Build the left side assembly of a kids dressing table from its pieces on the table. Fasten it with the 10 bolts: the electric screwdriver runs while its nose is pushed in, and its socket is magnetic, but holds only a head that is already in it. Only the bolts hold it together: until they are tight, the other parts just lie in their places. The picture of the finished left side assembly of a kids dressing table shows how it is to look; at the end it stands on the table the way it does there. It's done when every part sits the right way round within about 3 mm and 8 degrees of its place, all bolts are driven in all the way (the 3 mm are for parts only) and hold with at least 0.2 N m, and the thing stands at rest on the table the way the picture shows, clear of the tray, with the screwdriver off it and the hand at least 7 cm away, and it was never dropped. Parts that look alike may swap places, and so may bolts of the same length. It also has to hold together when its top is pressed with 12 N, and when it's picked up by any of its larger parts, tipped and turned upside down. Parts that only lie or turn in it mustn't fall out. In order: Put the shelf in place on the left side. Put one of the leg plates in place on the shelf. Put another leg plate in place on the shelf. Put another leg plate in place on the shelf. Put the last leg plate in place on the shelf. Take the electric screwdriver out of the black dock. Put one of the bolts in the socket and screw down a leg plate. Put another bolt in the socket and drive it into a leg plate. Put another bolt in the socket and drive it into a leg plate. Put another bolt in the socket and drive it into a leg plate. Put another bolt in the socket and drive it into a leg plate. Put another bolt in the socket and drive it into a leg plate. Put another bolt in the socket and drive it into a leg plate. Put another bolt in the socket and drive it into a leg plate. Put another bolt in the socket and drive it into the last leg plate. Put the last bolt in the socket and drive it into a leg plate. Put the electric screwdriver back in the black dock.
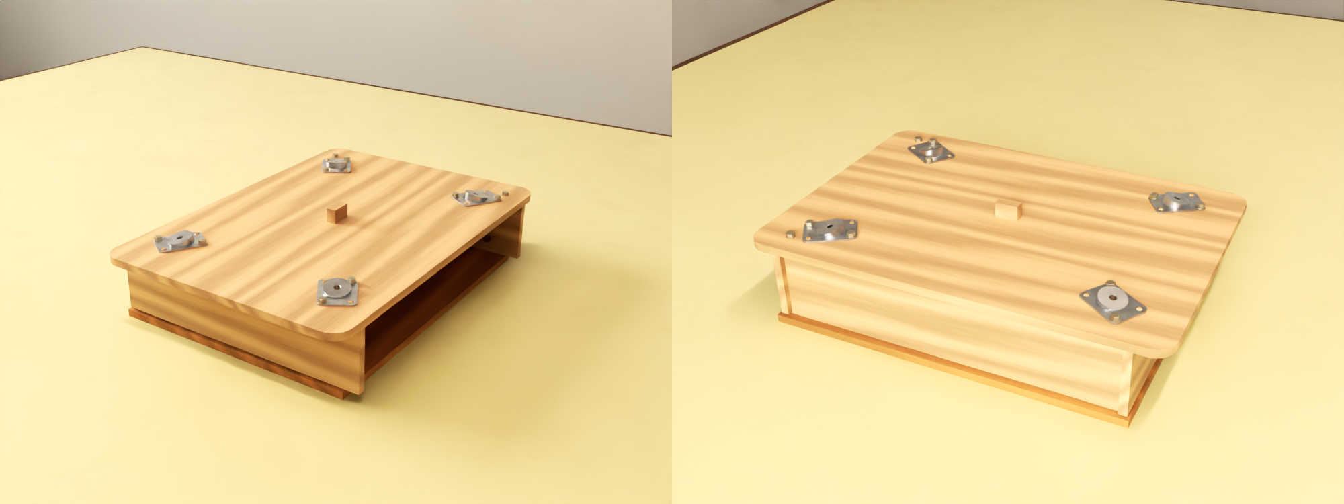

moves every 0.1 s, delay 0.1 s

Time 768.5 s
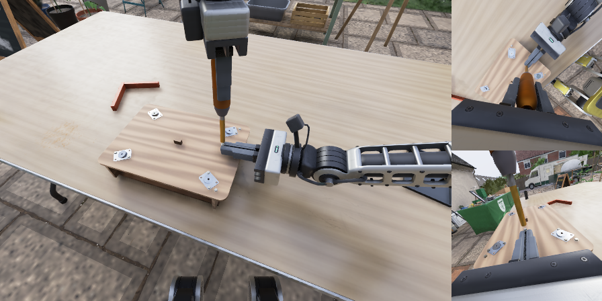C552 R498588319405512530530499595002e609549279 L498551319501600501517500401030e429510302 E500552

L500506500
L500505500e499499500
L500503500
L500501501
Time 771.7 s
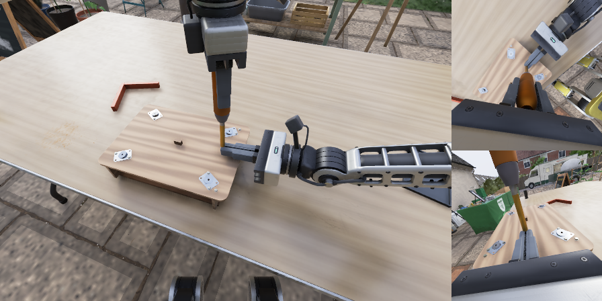C552 R498589319405513530530499595002e609549279 L498555319501600501517501401030e428511303 E500552

hold
hold
L500501500
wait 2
R500499500500500500514
R500499500500500500510
hold
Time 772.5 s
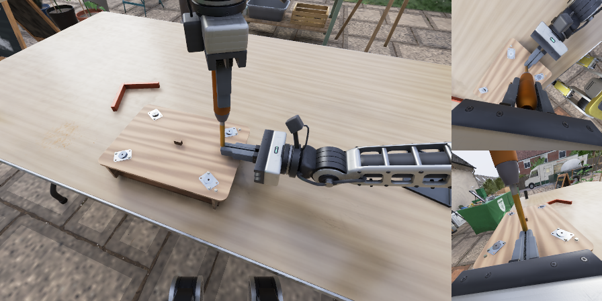C552 R498589319405513530530499595003e609549279 L498555319501600501517501401030e428511303 E500552

hold
R502501499
R509500497
R516498495
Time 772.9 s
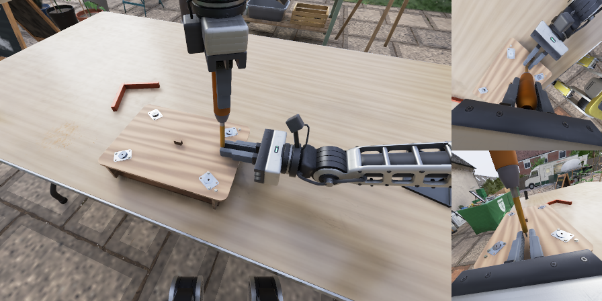C552 R498589319405512530530499595012e609548279 L498555319501600501517500401030e428511303 E500552

R516497494
R512498495 L499498501
R506499498 L493497506
R502500499 L484495513
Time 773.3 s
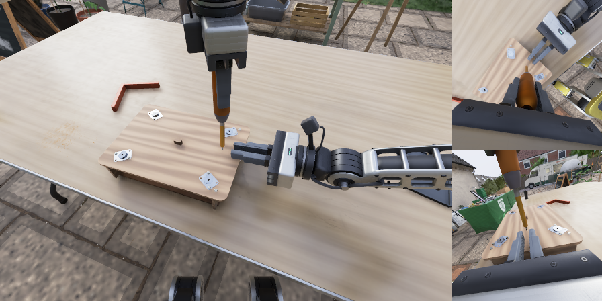C552 R504588317405512530530499595012e613545276 L498555319501600501517500401030e428511303 E500552

L474496521
L466499527
L463501530
L462500531
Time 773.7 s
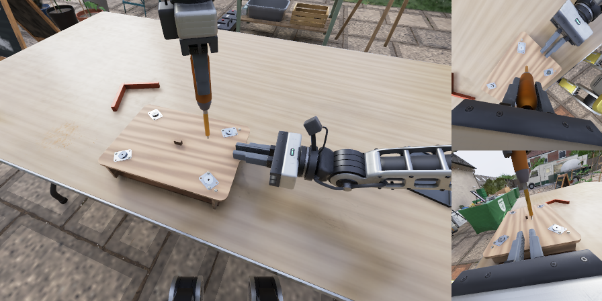C552 R505588317405512530530499595012e613544276 L487554328501600501517500401030e421512301 E500552

L462499532
L462499532
L462500531
L462500530
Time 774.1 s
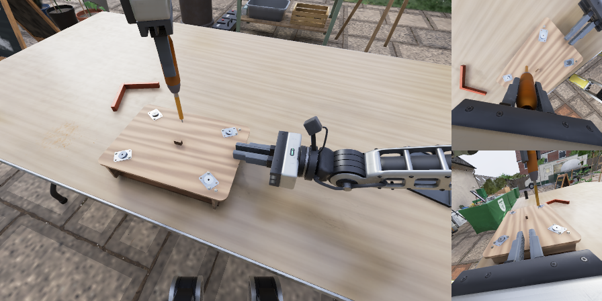C552 R505588317405512530530499595012e614544276 L471554342501600500517500401030e414514299 E500552

L463499530
L467499527
L477503518
L487507510
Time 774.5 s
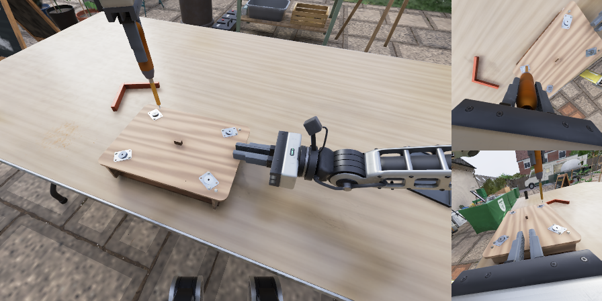C552 R505588317405512530530499595012e614544276 L453555356501600500517500401030e412515298 E500552

L495510504
L499510501500499500500
hold
hold
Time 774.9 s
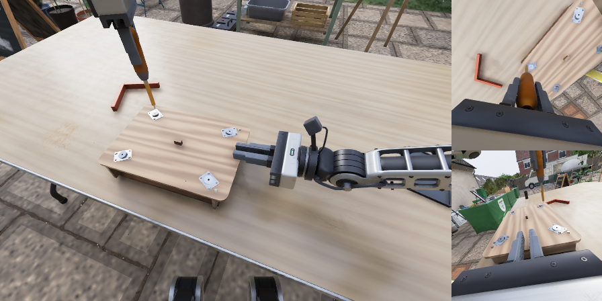C552 R505588317405512530530499595012e614544276 L451559357501600500518500402030e412517298 E500552

hold
hold
hold
hold
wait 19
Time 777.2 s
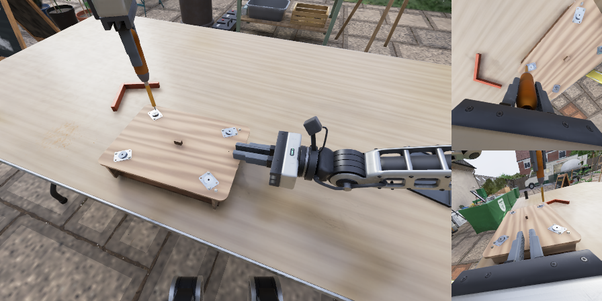C552 R505588317405512530530499595012e614544276 L451559357501600500518500402030e412517298 E500552

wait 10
L500500500
L501501500
L501501500
L501501500
L500501500
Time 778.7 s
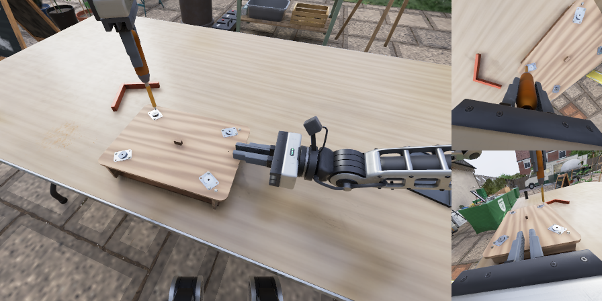C552 R505588317405512530530499595012e614544276 L451559357501600500518500402030e412517298 E500552

L501501501
L501500502
L500499501
L498499499
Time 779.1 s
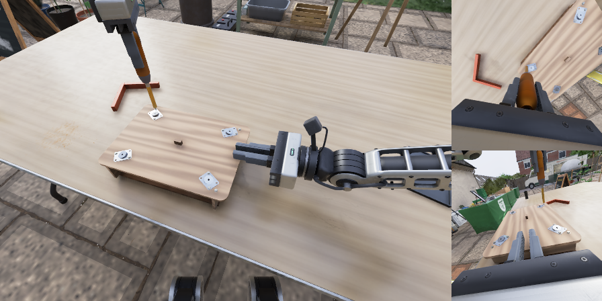C552 R505588317405512530530499595012e614544276 L451560358501600500518500402030e412518298 E500552

L498499497
L501499497
L502499499
L503499501
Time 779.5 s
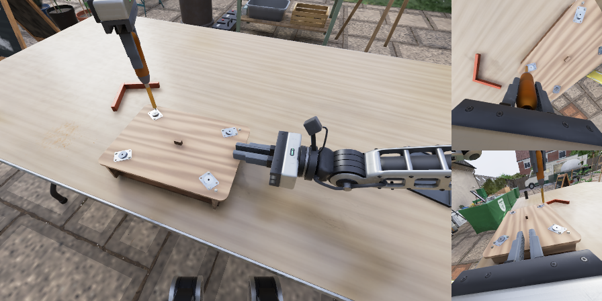C552 R505588317405512530530499595012e614544276 L451560357501600501518501402030e411518298 E500552

L501499502
L498499502
L497500501500500499500
L498500498
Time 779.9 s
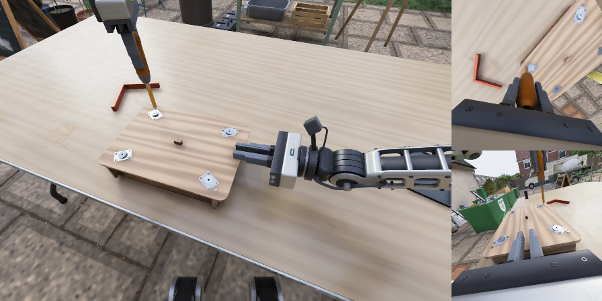C552 R505588317405512530530499595012e613544276 L451560358501600500518500402030e412518298 E500552

L501499497
L503499498
L503499501
L502500503
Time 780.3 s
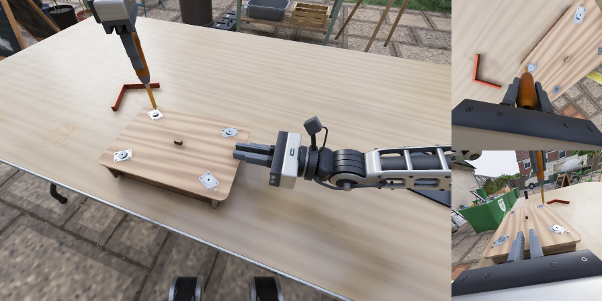C552 R505588317405512530530499595012e614544276 L451560357501600501518500402030e412518298 E500552

L500499502
L498499500
L499500499
hold
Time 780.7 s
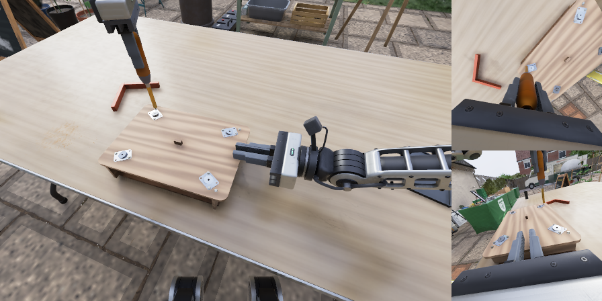C552 R505588317405512530530499595012e613544276 L451560358501600500518500402030e412518298 E500552

hold
L500500500
hold
hold
hold
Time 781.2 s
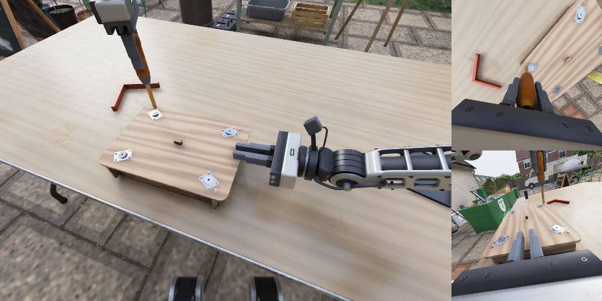C552 R505588317405512530530499595012e614544276 L451561357501600500518500402030e412518298 E500552

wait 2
L500500500
L501502500
L501505500
L501506500
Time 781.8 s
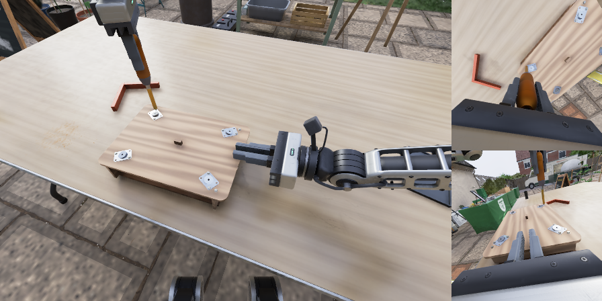C552 R505588317405512530530499595012e614544276 L451561358501600500518500402030e412518298 E500552

L500508500
L500507500
hold
hold
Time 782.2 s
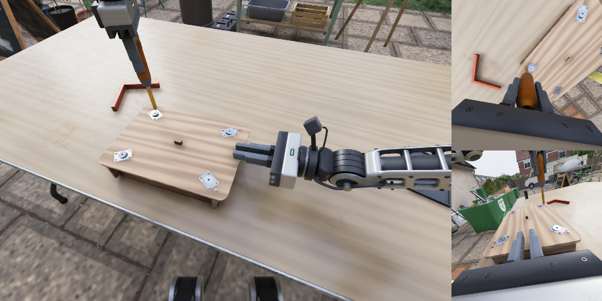C552 R505588317405512530530499595012e613544276 L451562358501600500518500402030e411519298 E500552

hold
L500506500
L500508500
hold
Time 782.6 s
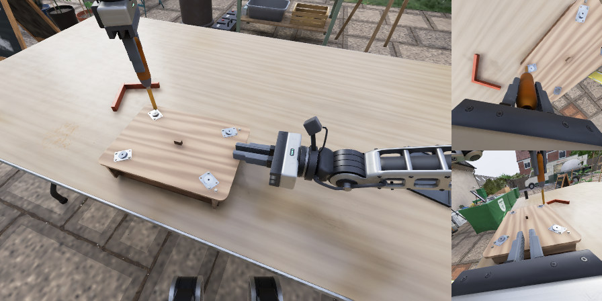C552 R505588317405512530530499595012e613544276 L451562358501600500518500402030e411519298 E500552

L501508501
R500500501 L501509501
R500498501
R499490501 L500509500
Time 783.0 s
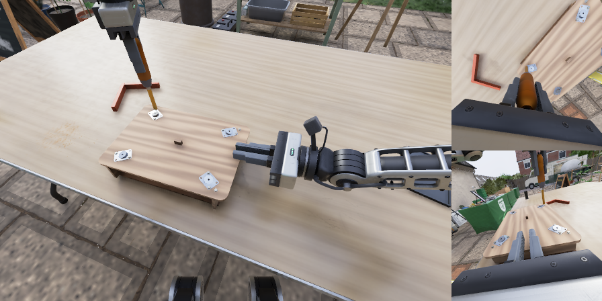C552 R505587317405512530530499595012e613544276 L451563358501600500518500402030e412519299 E500552

R496482502500501499497
R483486507499501496505
R469495511497500492492 L500510501
R463501511496499490497
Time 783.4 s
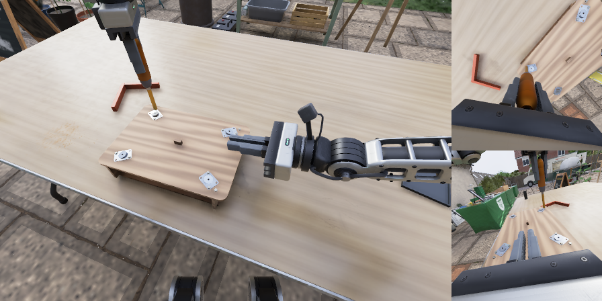C552 R500582319406517530531499595000e613544277 L451563358501600501518500402030e411519299 E500552

R463504511497500490500e475547506
R463506514497501489500
R461506516496501488500
R457506516496501488500
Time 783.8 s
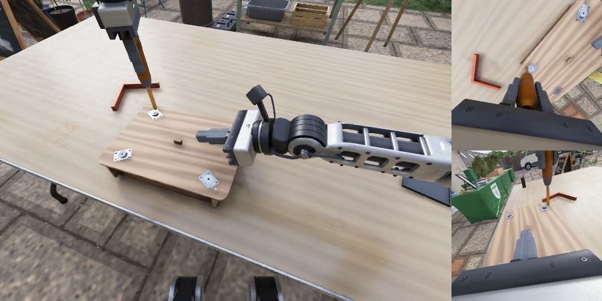C552 R483583324410533529530499595000e601559282 L451563358501600500518500402030e411519299 E500552

R455506515496501488500
R461507513496501489500
R471507510497500491500
R481509507498500495500 L501510500
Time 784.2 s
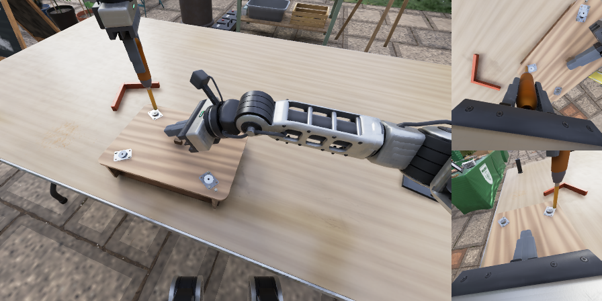C552 R464586330418551526530500595000e577562295 L451563358501600500518500402030e411519299 E500552

R488511505500500498500
R493514503
R495513503
R497510502
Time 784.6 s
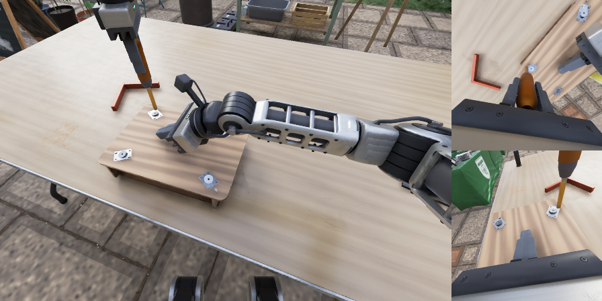C552 R460591332419553526530499595000e573563296 L451563358501600500518500402030e411519299 E500552

hold
hold
hold
L500510501
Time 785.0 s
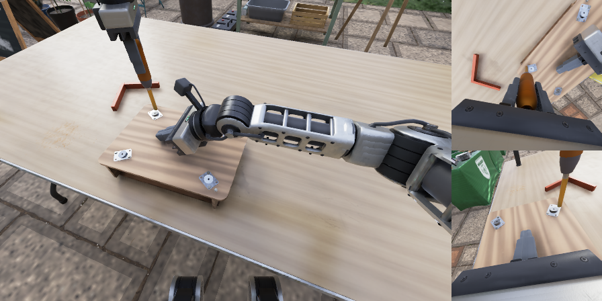C552 R459592332419552526530499595000e572564296 L451563358501600501518500402030e411519299 E500552

hold
hold
hold
hold
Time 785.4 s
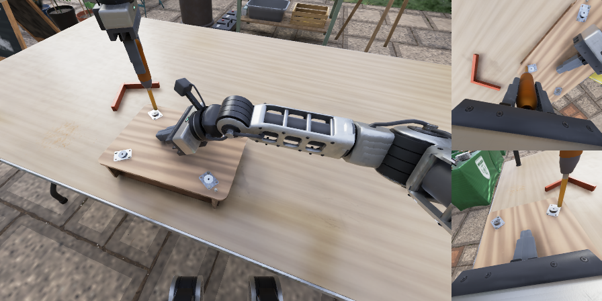C552 R459592332419552526530499595000e572564296 L451563358501600500518500402030e411519299 E500552

hold
hold
L500510500
hold
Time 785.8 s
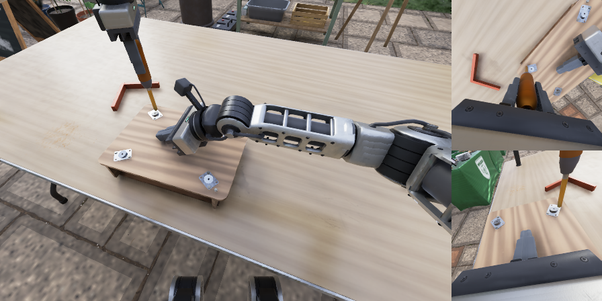C552 R459592332419552526530499595000e573564296 L451563358501600500519500402030e411519299 E500552

hold
L501510501
hold
hold
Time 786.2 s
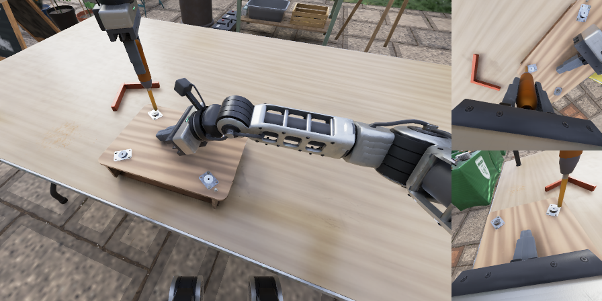C552 R459592332419552526530499595000e573564296 L451563358501600500518500402030e411520299 E500552

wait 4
L500509501
L500506500
L501502500
L501498500
L501496501
L501492501
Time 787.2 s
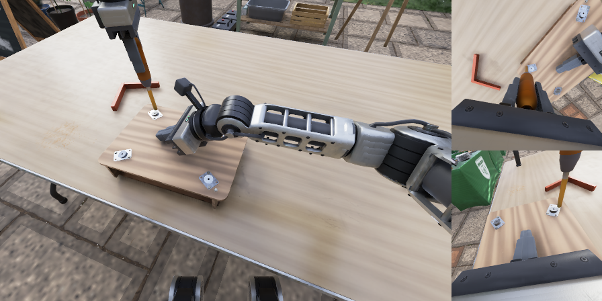C552 R459592332419552526530499595000e573564295 L451562358501600500518500402030e411519298 E500552

L501485500
L500480499
L499484500
L500490500
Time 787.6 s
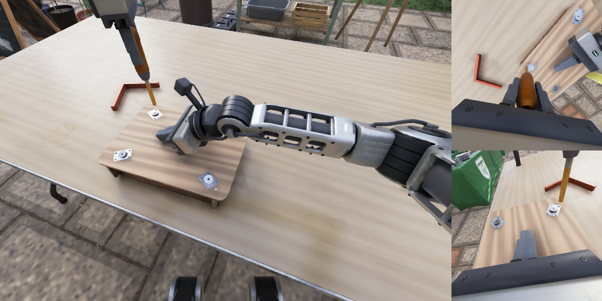C552 R459592332419552526530499595000e573564295 L451557357502600500518500402030e412517298 E500552

hold
hold
hold
hold
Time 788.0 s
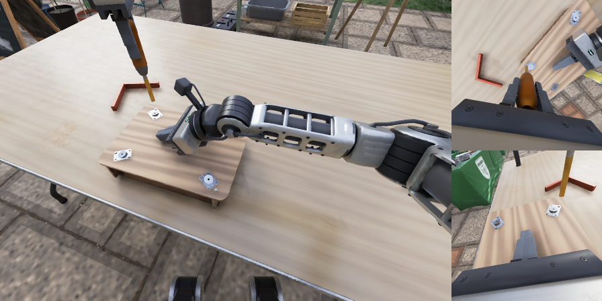C552 R459592332419552526530499595000e573564295 L451555357502600500518500402030e413515298 E500552

hold
hold
hold
hold
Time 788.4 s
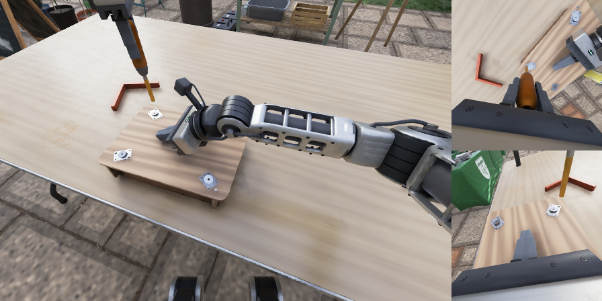C552 R459592332419552526530499595000e573564295 L451555357502600500518500402030e413515298 E500552

hold
hold
hold
hold
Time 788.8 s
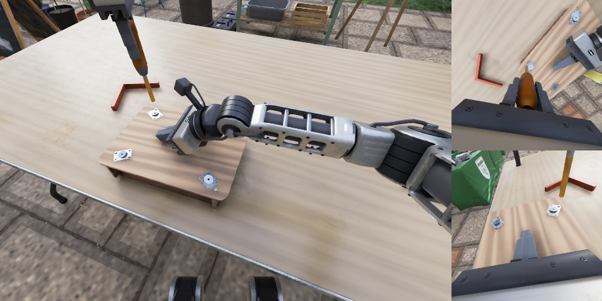C552 R459592332419552526530499595000e573564295 L451555357502600500518500402030e413516298 E500552

hold
hold
hold
hold
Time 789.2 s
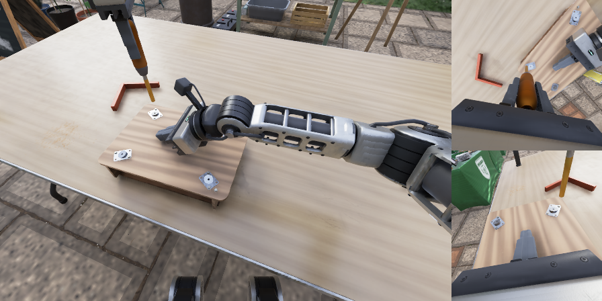C552 R459592332419552526530499595000e573564295 L451555357502600500518500402030e413516298 E500552

hold
hold
hold
hold
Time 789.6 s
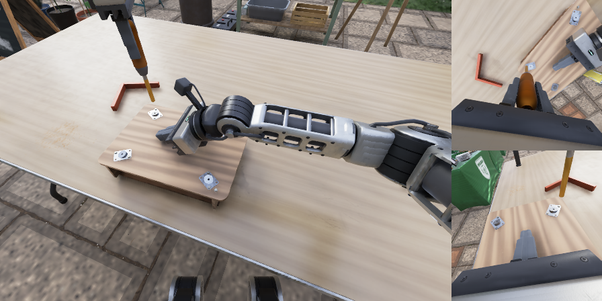C552 R459592332419552526530499595000e573564295 L451555357502600500518500402030e413516298 E500552

hold
hold
hold
hold
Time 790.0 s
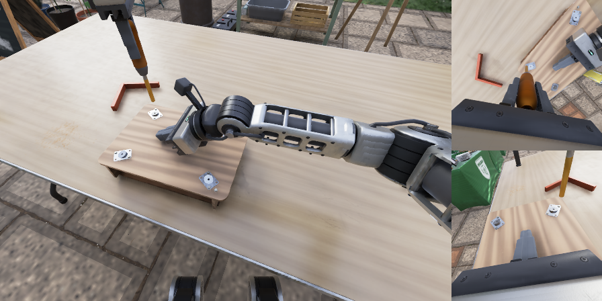C552 R459592332419552526530499595000e573564295 L451555357502600500518500402030e413516298 E500552

hold
hold
hold
hold
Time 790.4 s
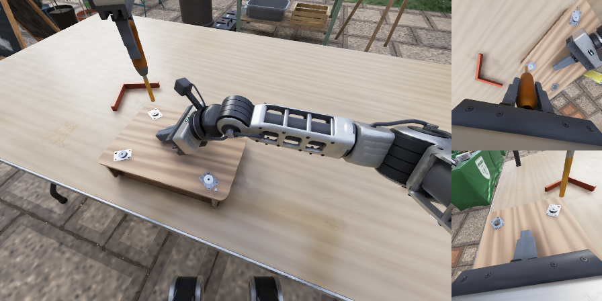C552 R459592332419552526530499595000e573564295 L451555357502600500518500402030e413516298 E500552

hold
hold
hold
hold
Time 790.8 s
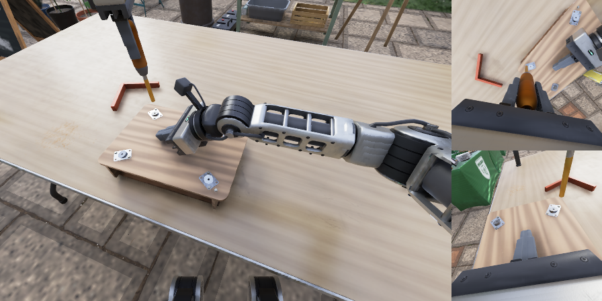C552 R459592332419552526530499595000e573564295 L451555357502600500518500402030e413516298 E500552

hold
hold
hold
hold
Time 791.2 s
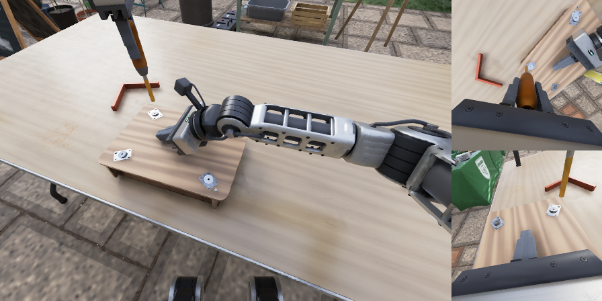C552 R459592332419552526530499595000e573564295 L451555357502600500518500402030e413516298 E500552

hold
hold
hold
hold
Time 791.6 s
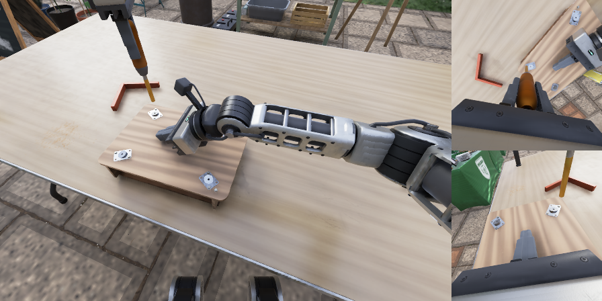C552 R459592332419552526530499595000e573564295 L451555357502600500518500402030e413516298 E500552

hold
hold
hold
hold
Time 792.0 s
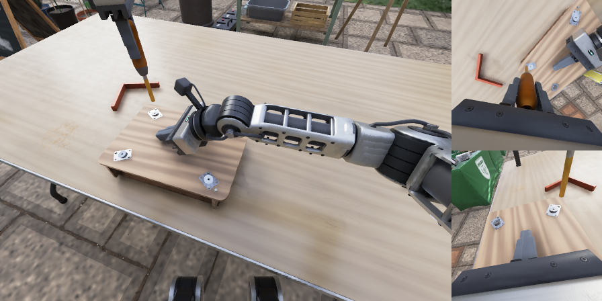C552 R459592332419552526530499595000e573564295 L451555357502600500518500402030e413516298 E500552

hold
hold
hold
hold
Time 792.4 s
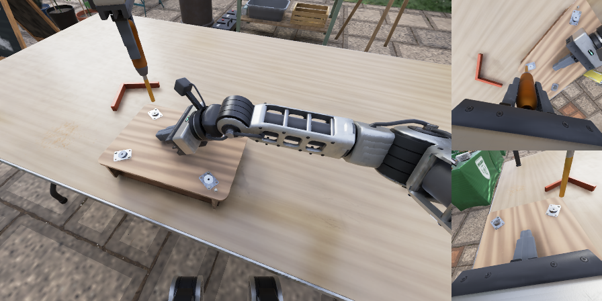C552 R459592332419552526530499595000e573564295 L451555357502600500518500402030e413516298 E500552

hold
hold
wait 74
R499501500
R499493500e500493504 L500492500
